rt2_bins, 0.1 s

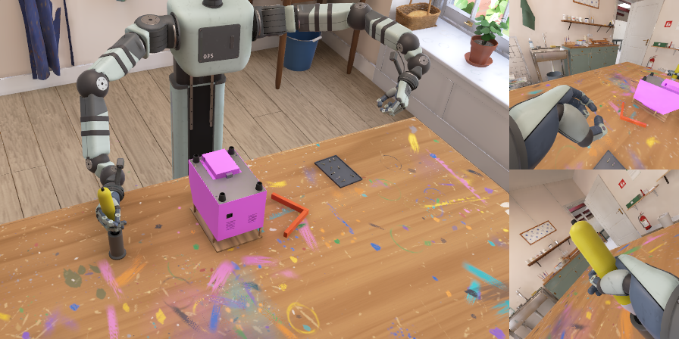R 667 -443 164, 90 43 3, 43 -90 1, 0, tips 15 53 98, 17 63 106, 4 35 102, -10 42 99. L 550 375 288, -16 -77 -62, -98 21 0, 4, tips 15 -27 90, 15 -51 91, 5 -36 62, -9 -34 55. Base. Camera 1753 -579 1218, -71 32 -63, 37 93 7

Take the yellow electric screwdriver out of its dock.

0 128 129 127 125 126 128 255 128 128 128 128 128 128 128 128 128 128 128 128 128 128 128 128 128 128 245 128 128 128 128 128 128 128 128 128 128 128 128 128 128 128
